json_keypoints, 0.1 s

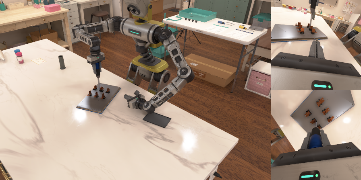R 385 -93 933, 0 2 -100, 100 -5 0, 31. L 360 149 819, -8 -99 -13, -100 9 0, 2. Base. Camera 1246 1035 1683, -62 -56 -54, -67 74 0
{"right": {"points": [385.0, -96.0, 1052.7, 360.0, -92.0, 932.7, 410.9, -94.6, 932.8]}, "left": {"points": [370.0, 267.9, 834.6, 349.0, 150.3, 818.9, 370.7, 148.4, 818.8]}, "base": [0.0, 0.0, 0.000]}

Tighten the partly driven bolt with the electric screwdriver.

{"right": {"points": [384.4, -93.9, 1051.7, 374.8, -90.6, 931.7, 394.7, -91.7, 931.8]}, "left": {"points": [370.2, 267.8, 834.4, 350.0, 150.2, 818.7, 369.9, 148.5, 818.6]}, "base": [0.1, -0.1, 0.000]}
